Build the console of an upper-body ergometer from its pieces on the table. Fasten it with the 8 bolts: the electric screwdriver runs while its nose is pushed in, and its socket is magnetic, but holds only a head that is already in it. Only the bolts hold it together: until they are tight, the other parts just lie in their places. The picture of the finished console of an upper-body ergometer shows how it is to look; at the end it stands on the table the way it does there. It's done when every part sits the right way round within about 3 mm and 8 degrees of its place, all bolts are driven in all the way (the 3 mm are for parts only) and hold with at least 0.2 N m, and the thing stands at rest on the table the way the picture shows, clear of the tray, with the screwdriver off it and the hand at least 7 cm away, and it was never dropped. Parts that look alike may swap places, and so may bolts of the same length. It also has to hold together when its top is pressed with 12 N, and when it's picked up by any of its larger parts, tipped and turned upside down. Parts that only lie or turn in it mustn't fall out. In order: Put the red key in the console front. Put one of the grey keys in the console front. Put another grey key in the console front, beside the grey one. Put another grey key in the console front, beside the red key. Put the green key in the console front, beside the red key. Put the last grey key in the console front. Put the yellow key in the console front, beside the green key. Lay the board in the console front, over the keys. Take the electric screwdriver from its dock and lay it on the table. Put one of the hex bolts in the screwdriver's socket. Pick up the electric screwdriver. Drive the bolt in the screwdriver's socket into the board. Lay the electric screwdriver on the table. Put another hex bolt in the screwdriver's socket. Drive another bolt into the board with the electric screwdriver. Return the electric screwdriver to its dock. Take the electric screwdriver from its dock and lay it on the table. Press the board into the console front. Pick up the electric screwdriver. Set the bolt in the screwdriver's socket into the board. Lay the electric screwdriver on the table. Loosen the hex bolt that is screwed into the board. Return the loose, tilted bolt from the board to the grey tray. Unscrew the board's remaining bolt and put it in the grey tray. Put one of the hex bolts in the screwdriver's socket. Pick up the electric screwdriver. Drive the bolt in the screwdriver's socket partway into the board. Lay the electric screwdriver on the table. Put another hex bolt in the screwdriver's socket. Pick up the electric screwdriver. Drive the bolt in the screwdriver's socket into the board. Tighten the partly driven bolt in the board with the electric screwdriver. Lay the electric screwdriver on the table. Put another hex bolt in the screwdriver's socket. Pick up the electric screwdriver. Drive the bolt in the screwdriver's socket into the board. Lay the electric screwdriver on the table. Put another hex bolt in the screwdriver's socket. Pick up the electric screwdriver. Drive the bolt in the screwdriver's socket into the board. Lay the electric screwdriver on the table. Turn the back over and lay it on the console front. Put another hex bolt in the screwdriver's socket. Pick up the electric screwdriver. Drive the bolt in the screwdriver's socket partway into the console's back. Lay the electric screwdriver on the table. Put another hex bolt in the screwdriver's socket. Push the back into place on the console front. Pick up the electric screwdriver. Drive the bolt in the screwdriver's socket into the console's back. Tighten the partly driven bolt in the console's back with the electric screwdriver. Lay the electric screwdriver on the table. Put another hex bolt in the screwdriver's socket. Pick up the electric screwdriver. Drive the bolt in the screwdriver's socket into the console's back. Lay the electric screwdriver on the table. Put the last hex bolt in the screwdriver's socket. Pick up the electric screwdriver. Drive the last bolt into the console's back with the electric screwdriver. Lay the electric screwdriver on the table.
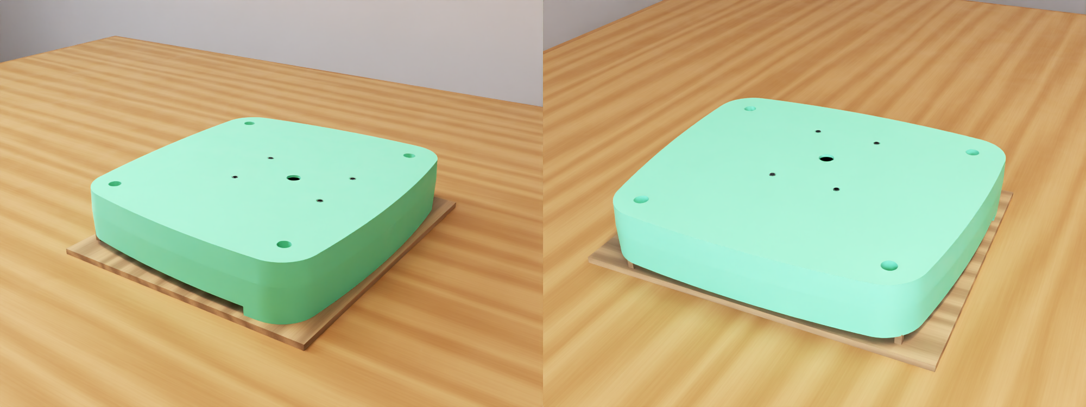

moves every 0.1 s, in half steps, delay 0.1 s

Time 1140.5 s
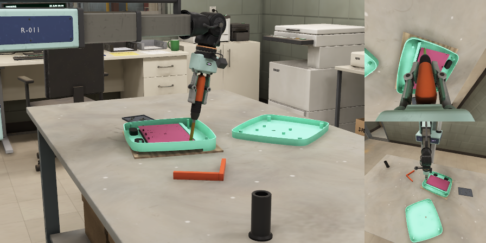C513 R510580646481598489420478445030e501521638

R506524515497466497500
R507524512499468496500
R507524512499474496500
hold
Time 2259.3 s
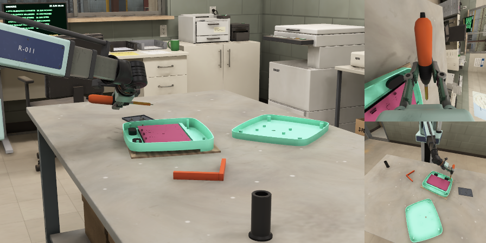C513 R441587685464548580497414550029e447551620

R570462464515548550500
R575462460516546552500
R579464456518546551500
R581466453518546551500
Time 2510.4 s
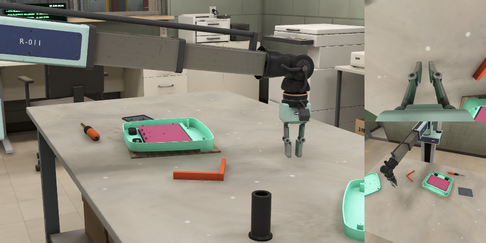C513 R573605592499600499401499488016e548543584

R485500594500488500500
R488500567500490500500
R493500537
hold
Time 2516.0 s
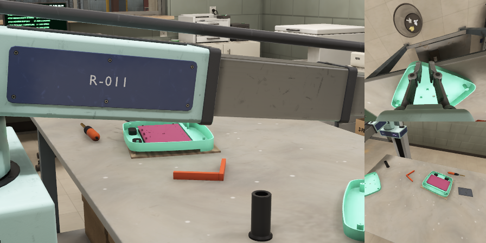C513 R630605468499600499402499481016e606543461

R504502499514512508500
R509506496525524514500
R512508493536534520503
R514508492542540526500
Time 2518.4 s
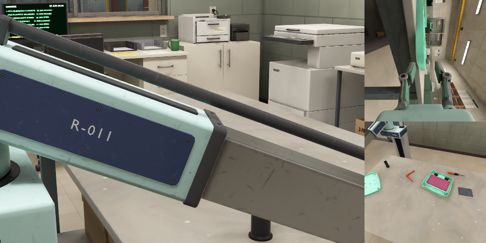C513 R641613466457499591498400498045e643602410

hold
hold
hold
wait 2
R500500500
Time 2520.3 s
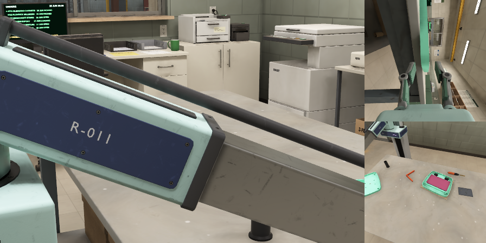C513 R639616469458498590499400497045e642606414

R485500532
R486500531
R486500531
R490500523
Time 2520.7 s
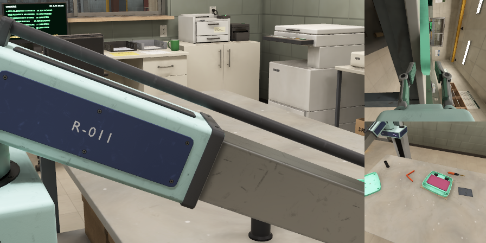C513 R637616474458499591498400498045e639605418

R494500513
hold
hold
hold
hold
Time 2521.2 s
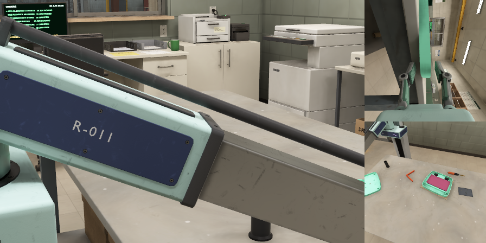C513 R635616477458499591499400498045e638605421

R500500500500500500460
R500500500500500500460
R500500500500500500460
R500500500500500500469
hold
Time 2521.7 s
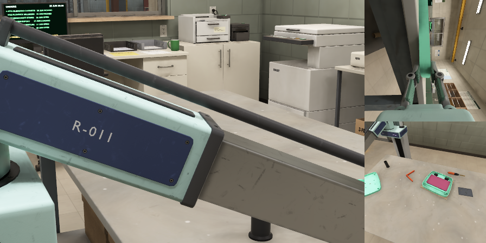C513 R635616477458499591499400498022e638606421

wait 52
R501498502
R499490503
R499480503
R499468503
R500462500
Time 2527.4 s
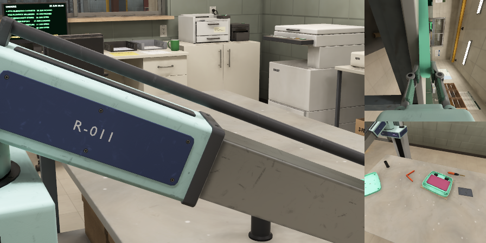C513 R635616477457499590498400499022e638604421

R500458500
R499452498505500502500
R498444501
R496436506503498501500
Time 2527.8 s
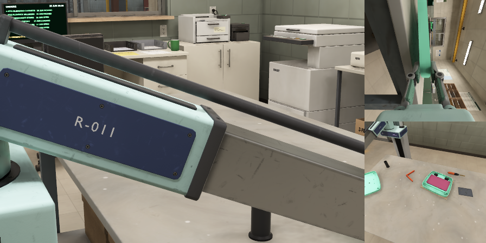C513 R635609478458501591498400500022e637597421

R490426519497496497500
R485416532492492495500
R482410541487490494500
R478404547484490493500
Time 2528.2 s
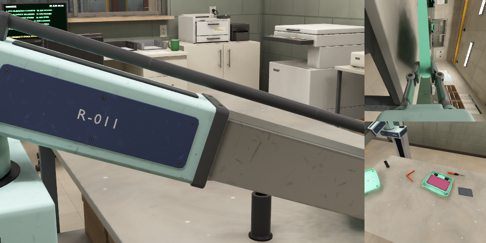C513 R634597480456505589496400503022e637585424

R475404551484490491500
R470404550486490491500
R467406552486488491500
R462408551483488489500
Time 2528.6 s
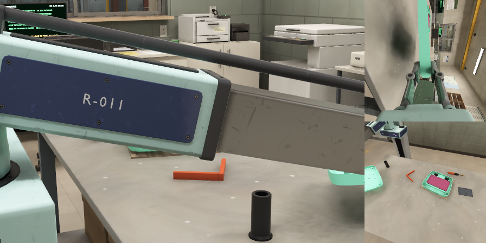C513 R629581488450518585489402515022e635563434

R456408553482488488500
R453410557482488488500
R452414558482488488500
R452416558482488488500
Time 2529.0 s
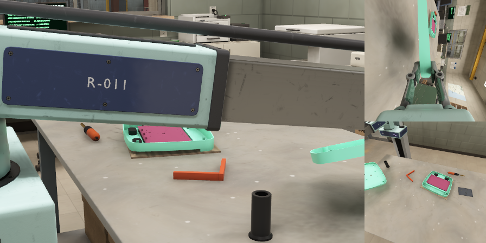C513 R622566497446533578479406526022e630541446

R447418557482488488500
R445420556484488487500
R440426556483488485500
R438430554483488485500
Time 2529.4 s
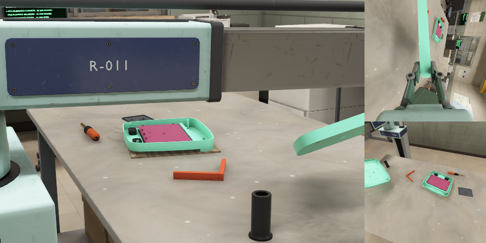C513 R613552507445548568469412536022e622521460

R434430556483488485500
R431430555483488485500
R429430556483490483500
R427430554483490483500
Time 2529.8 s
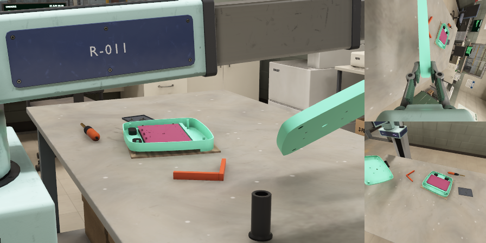C513 R602540516446562557456421544022e611504474

R422430552483490483500
R419434551483490483500
R418436549485490482500
R419440551485490482500
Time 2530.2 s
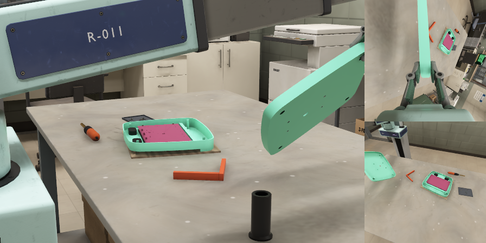C513 R589529524451575545445433550022e596487487

R417444552484488481500
R413448553484488481500
R413450551484490481500
R412452549484490481500
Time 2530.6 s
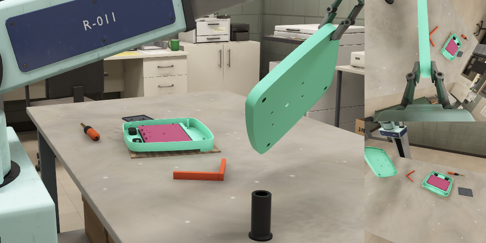C513 R575520533459585533433447553022e578474501

R409454548483490479500
R406460552483490479500
R404464552484490476500
R404468552484488476500
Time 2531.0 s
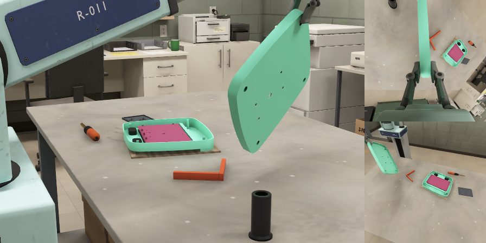C513 R562513540469592523425461554022e559463515

R404470550484488476500
R404476550484488476500
R404480550484488476500
R406484550483488474500
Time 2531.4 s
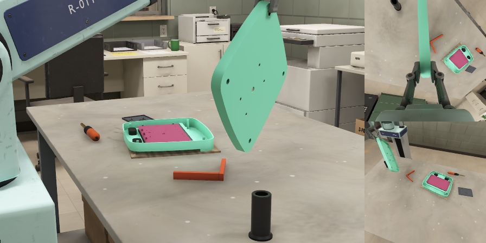C513 R543508550484598509416482551022e536457528

R406490552485488474500
R410496556485486472500
R409500559486484471500
R408504562485484472500
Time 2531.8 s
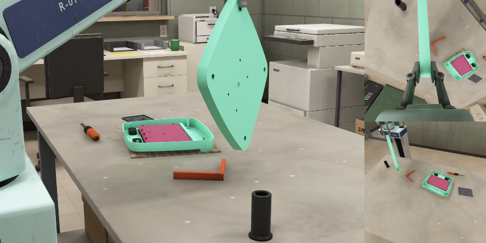C513 R528506558501600499411502545022e514455541

R406508562486484471500
R406514562486484471500
R409522564488482470500
R411528563490482469500
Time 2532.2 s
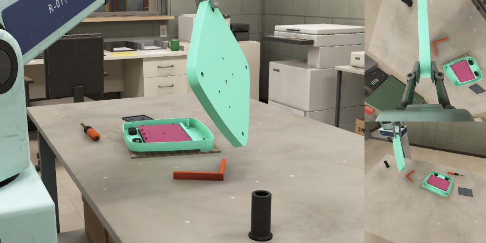C513 R512507569520598491409522535022e490458554

R414534566490480469500
R417536567490480469500
R420538570490478469500
R423540571492478469500
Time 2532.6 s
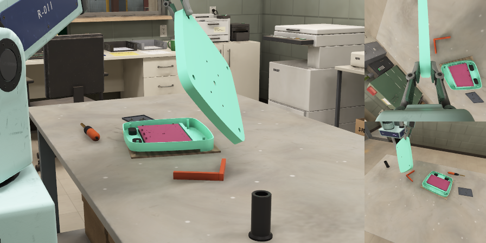C513 R498513580539591489412541523022e468466565

R425544572494478468500
R426548570494476468500
R431552570497476469500
R435556570497474469500
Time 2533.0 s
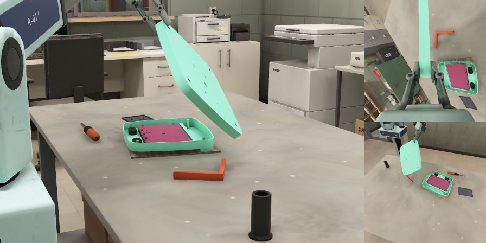C513 R485520592557582491419558510022e447478575

R437560570498474468500
R438564572500472468500
R440566571502472467500
R445568569503470469500
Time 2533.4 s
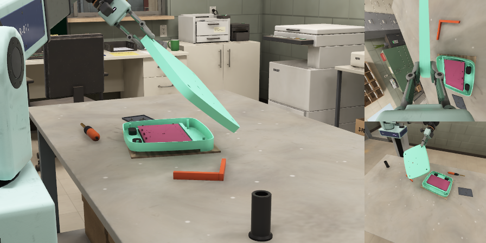C513 R475530605572570501431572497022e430493581

R449572567503470469500
R452574564503470469500
R457578560505470470500
R459578555507470469500
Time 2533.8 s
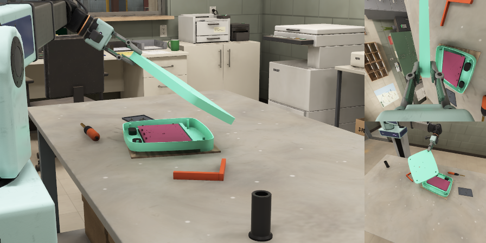C513 R466542617582555517446584488022e417512584

R464580551510468470500
R467570543509472475500
R478546526505482485500
R489520511
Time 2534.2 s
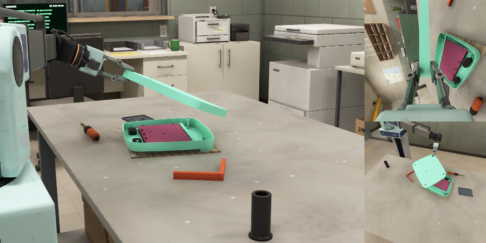C513 R460556627585539535464592484022e410532583

hold
R500500500502500495500
hold
hold
